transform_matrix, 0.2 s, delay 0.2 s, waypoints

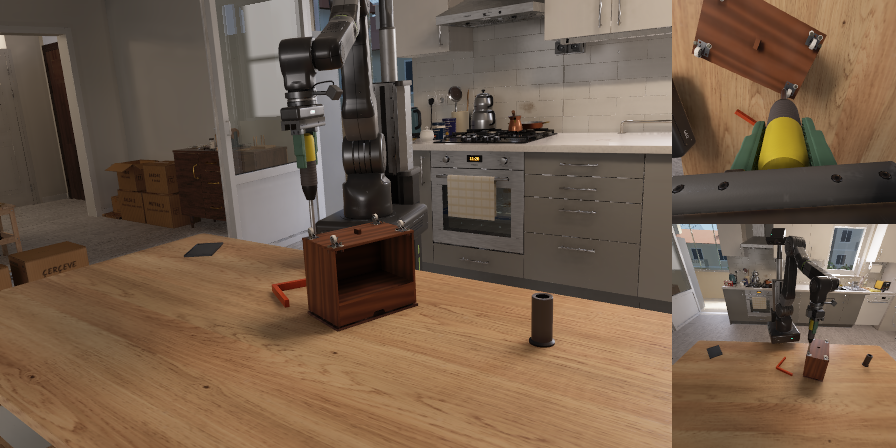R 486 54 355, 0 1 -100, 100 -2 0, 38. Base. Camera 1569 682 503, -86 -45 -23, -45 89 -7
matrix: 0.020 1.000 -0.004 0.486 1.000 -0.020 0.007 0.054 0.007 -0.004 -1.000 0.355; gripper: 0.038
base: 0.000 0.000 0.000

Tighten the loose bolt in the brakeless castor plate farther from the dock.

matrix: 0.013 1.000 -0.003 0.486 1.000 -0.013 0.004 0.054 0.004 -0.003 -1.000 0.350; gripper: 0.001
